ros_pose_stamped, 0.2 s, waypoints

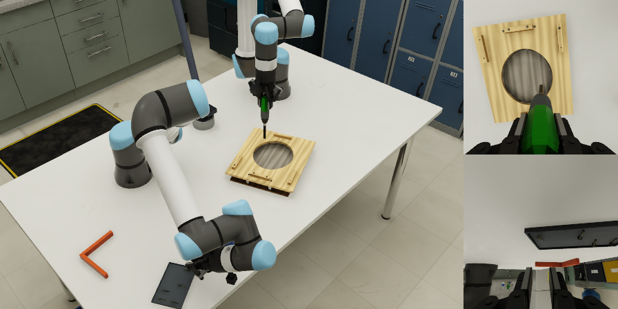R 592 -544 70, -77 -29 -57, 35 -94 0, 20. L 358 19 276, 1 -1 -100, -97 -25 -1, 30. Camera 1286 -1002 1202, -56 51 -65, 69 72 -3
right_pose: {position: {x: 0.5918, y: -0.5437, z: 0.0698}, orientation: {x: 0.873, y: 0.157, z: -0.453, w: 0.084}}
right_gripper: {position: 0.0200}
left_pose: {position: {x: 0.3576, y: 0.0192, z: 0.2760}, orientation: {x: -0.792, y: 0.610, z: -0.007, w: 0.001}}
left_gripper: {position: 0.0302}

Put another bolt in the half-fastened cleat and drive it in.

right_pose: {position: {x: 0.5918, y: -0.5436, z: 0.0698}, orientation: {x: 0.873, y: 0.158, z: -0.453, w: 0.084}}
left_pose: {position: {x: 0.3600, y: -0.0161, z: 0.2808}, orientation: {x: -0.792, y: 0.611, z: -0.009, w: -0.003}}
left_gripper: {position: 0.0184}
